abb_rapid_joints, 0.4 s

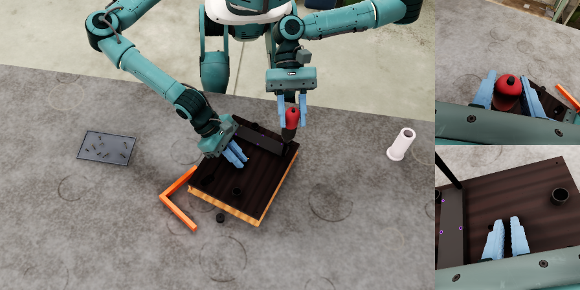R joints 86 47 -98 94 -85 35 -12, 568 -117 826, 40 58 -71, 82 -57 1, 12. L joints 104 15 -93 96 -134 79 81, 587 -9 1013, 85 -3 -53, -7 -100 -6, 34. Torso joints 274. Base. Camera 1154 -239 1830, -54 6 -84, 10 100 0
T_ROB_R: MoveAbsJ [85.8,46.8,-98.2,94.1,-85.3,34.9,-12.4], vmax, fine, tool0;
T_ROB_R: g_MoveTo 11.6;
T_ROB_L: MoveAbsJ [103.8,15.1,-93.0,96.2,-134.4,79.3,80.6], vmax, fine, tool0;
T_ROB_L: g_MoveTo 34.0;
Set_torso [274.3];
Set_base [0.0,0.0,0.0];

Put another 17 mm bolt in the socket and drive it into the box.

T_ROB_R: MoveAbsJ [84.4,45.0,-99.3,92.0,-85.6,35.1,-12.8], vmax, fine, tool0;
T_ROB_R: g_MoveTo 11.4;
T_ROB_L: MoveAbsJ [103.5,15.0,-93.9,94.6,-135.5,78.8,79.5], vmax, fine, tool0;
T_ROB_L: g_MoveTo 9.8;
Set_torso [273.2];
